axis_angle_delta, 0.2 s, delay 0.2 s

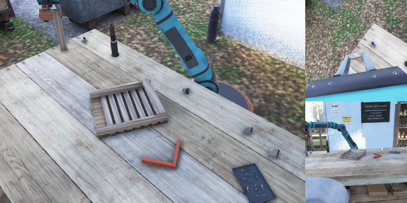R 505 -784 257, -33 -39 -86, -76 65 0, 38. Base. Camera 1161 638 889, -52 -52 -68, -69 72 -1

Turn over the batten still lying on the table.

position: 4.7 5.6 -1.5; rotation: -0.77 0.64 0.02 23.8; gripper: 3.3
base: 0.0 0.0 0.0
